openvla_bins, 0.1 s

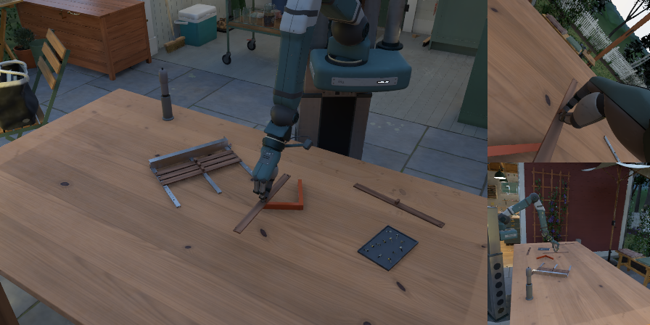R 58 96 1290, -3 83 55, -55 45 -70, 0, tips 15 38 124, 16 56 126, 7 45 63. Base. Camera 880, -1 -83 -55

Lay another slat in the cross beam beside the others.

124 122 127 128 130 129 0 128 128 128 128 128 128 128 128 128 128 128 128
